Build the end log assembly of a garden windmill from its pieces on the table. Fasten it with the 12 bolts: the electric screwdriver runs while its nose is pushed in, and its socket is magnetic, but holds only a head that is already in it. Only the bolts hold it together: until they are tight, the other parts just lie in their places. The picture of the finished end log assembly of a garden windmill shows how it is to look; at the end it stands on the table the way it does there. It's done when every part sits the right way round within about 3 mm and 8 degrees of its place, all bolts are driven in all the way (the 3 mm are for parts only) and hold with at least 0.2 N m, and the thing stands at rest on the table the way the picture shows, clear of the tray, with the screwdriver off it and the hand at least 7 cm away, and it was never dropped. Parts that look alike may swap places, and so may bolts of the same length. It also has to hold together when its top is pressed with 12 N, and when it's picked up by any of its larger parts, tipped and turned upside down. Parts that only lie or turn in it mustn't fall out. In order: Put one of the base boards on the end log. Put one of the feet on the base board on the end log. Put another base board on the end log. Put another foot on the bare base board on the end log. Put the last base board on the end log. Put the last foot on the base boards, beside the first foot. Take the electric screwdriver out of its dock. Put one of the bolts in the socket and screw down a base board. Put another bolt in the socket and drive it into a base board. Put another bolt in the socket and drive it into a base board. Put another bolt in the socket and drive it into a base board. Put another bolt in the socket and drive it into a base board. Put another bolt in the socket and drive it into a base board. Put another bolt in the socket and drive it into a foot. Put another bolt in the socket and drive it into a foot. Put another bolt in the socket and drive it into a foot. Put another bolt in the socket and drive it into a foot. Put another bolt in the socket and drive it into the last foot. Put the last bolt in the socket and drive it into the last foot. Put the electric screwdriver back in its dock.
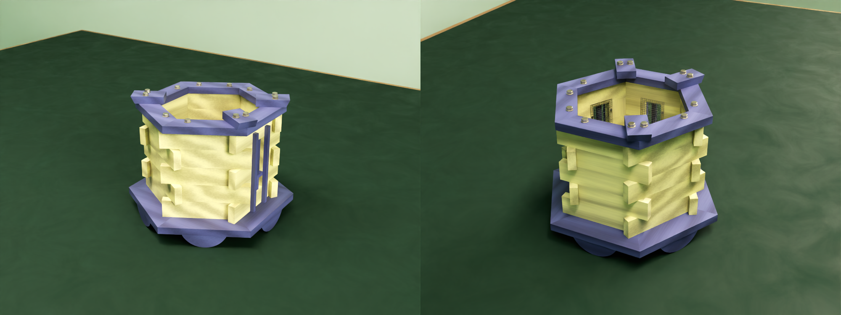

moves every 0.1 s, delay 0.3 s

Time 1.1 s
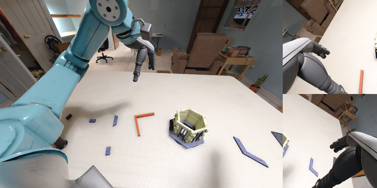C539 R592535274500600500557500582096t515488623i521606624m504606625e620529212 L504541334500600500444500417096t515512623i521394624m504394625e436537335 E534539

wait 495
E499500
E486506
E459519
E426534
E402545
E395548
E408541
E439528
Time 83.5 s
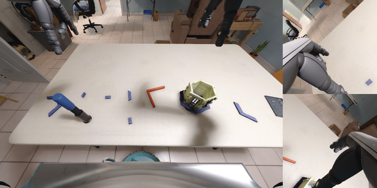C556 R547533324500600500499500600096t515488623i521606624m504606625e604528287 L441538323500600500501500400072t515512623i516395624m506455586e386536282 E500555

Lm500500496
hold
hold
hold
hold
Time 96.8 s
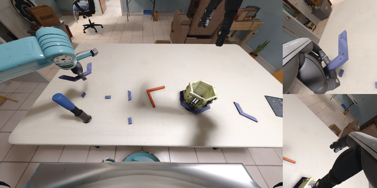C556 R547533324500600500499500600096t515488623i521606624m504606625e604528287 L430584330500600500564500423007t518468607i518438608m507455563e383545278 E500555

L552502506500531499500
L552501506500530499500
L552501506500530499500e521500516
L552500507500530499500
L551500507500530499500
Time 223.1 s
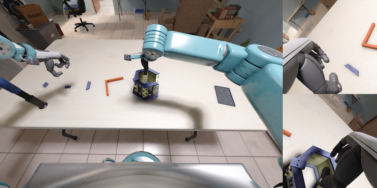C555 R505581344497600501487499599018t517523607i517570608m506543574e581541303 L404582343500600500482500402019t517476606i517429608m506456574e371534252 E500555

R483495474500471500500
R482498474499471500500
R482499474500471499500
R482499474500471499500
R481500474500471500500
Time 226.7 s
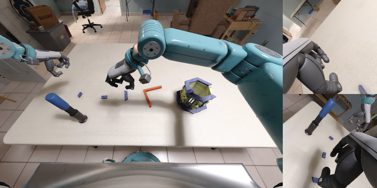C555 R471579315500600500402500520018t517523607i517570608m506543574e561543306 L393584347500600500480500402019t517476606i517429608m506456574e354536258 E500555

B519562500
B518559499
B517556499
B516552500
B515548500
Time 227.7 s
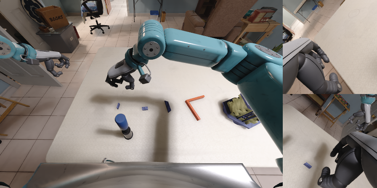C556 R476577312500600500402500519018t517523607i517570608m506543574e569542304 L397582343500600500481500402019t517476606i517429608m506456574e362535254 E500555

B504512500
B502506500
hold
hold
hold
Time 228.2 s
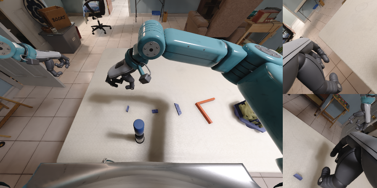C555 R483582315500600500402500518018t517523607i517570608m506543574e577547306 L404587346500600500481500402019t517476606i517429608m506456574e371540255 E500555

hold
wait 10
R500504500
R501511500
R502521499
R503532498
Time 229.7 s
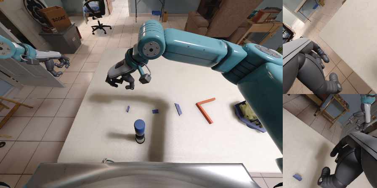C555 R479576313500600500402500519018t517523607i517570608m506543574e573541304 L400581344500600500481500402019t517476606i517429608m506456574e366534254 E500555

R504542498
R504549498
R504553498
R504554499e504527491
R504551500
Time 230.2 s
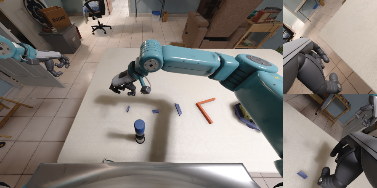C555 R480592313500600500402500519018t517523607i517570608m506543574e575552302 L400581344500600500481500402019t517476606i517429608m506456574e366534254 E500555

R503546499
R502538499
R501529500
R501520501
R501512501
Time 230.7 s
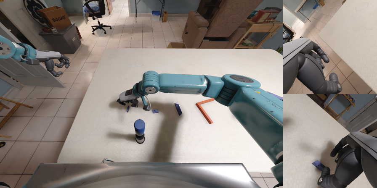C555 R482618312500600500402500519018t517523607i517570608m506543574e576565297 L400581344500600500481500402019t517476606i517429608m506456574e366534254 E500555

hold
R500501500
hold
hold
hold
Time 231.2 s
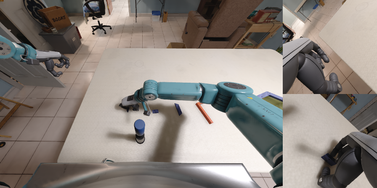C555 R482626312500600500402500519018t517523607i517570608m506543574e576568296 L400581344500600500481500402019t517476606i517429608m506456574e366534254 E500555

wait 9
R499500500
R498500500
R497500501
R495500501
R493499502
R493499502
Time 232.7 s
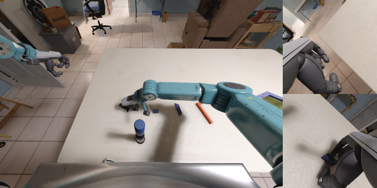C555 R482626312500600500402500519018t517523607i517570608m506543574e576568296 L400581344500600500481500402019t517476606i517429608m506456574e366534254 E500555

R494500502
R494500501
R494500501
R494500501
R494500501
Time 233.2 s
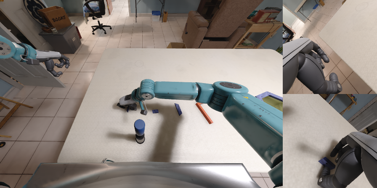C555 R478626313500600500402500519018t517523607i517570608m506543574e572568297 L400581344500600500481500402019t517476606i517429608m506456574e366534254 E500555

R493500501
R493500501
R494500502
R494500501
R495500500
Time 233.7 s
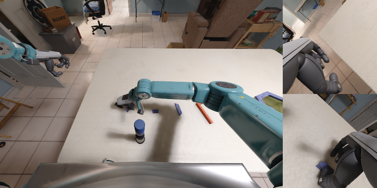C555 R475626314500600500402500519018t517523607i517570608m506543574e569568297 L400581344500600500481500402019t517476606i517429608m506456574e366534254 E500555

R497500500
hold
hold
hold
hold
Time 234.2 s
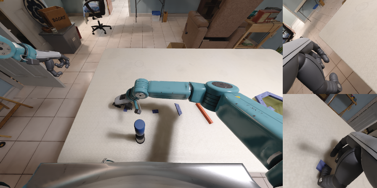C555 R473626314500600500402500519018t517523607i517570608m506543574e567568297 L400581344500600500481500402019t517476606i517429608m506456574e366534254 E500555

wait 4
R501498500
R503495500e504494503
R507491499
R511490498
R513493498
R512499499
R508505499
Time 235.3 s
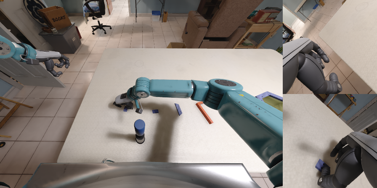C555 R475623314500600501402500519018t517523607i517570608m506543574e570566298 L400581344500600500481500402019t517476606i517429608m506456574e366533254 E500555

R505509500
R502508500
R500506500
hold
hold
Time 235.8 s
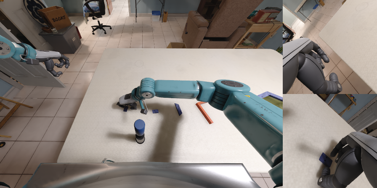C555 R479625313500600500402500519018t517523607i517570608m506543574e573567297 L400581344500600500481500402019t517476606i517429608m506456574e366534254 E500555

R500500500
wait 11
R499501500
R497502501
R496502502500501500500
R496501502
R496501502
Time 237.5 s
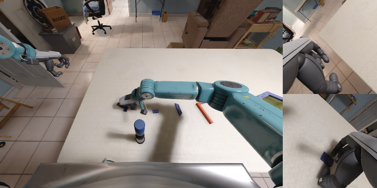C555 R479626314500600500402500519018t517523607i517570608m506543574e572567297 L400581344500600500481500402019t517476606i517429608m506456574e366534254 E500555

R495501502500501500500
R495501502
R496501502
R498502501
R499503501
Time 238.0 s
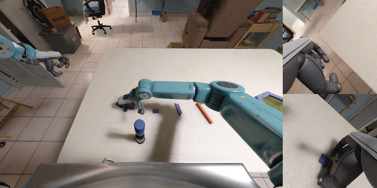C555 R476626315500600500402500520018t517523607i517570608m506543574e570568297 L400581344500600500481500402019t517476606i517429608m506456574e366533254 E500555

R500504500
R500504500
R500505500
R500505500
R501504500
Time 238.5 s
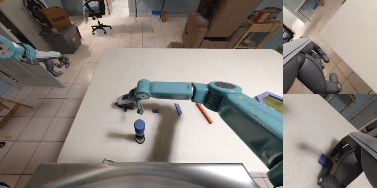C555 R476628315500600500402500520018t517523607i517570608m506543574e569568297 L400581344500600500481500402019t517476606i517429608m506456574e366533254 E500555

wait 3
Ri500501500
hold
R500501500
hold
R500502500
Rt500503500i500498500
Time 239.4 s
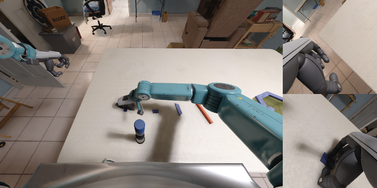C555 R476629315500600500402500521018t517523607i517570608m506543574e569569297 L400581344500600500481500402019t517476606i517429608m506456574e366534254 E500555

R500501500t500501500i500499500
Rt500503499i500497499m500500498
Rm500500497
R500501500t500502499m500500497
Rt500502500m500500497
R500501500i500499500m500500497
Rm500500497
Rt500501500i500498501m500500497
R500502500t500502500
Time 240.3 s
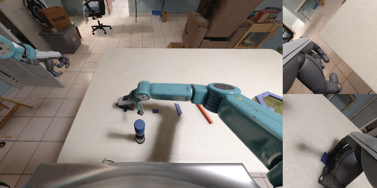C555 R476630315500600500402500521013t517527606i517567606m506543571e569569296 L400581344500600500481500402019t517476606i517429608m506456574e366533254 E500555

Ri500498500m500501498
R500501500
Rt500502500i500498500
hold
R500502500
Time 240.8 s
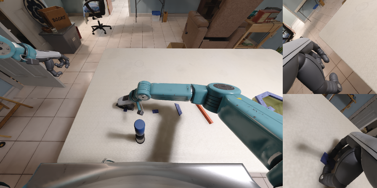C555 R476630315500600500402500521011t517529606i518565607m506544567e569570296 L400581344500600500481500402019t517476606i517429608m506456574e366534254 E500555

Rt501502500i500499500
Ri500499500
hold
Ri500498500
Re499530481
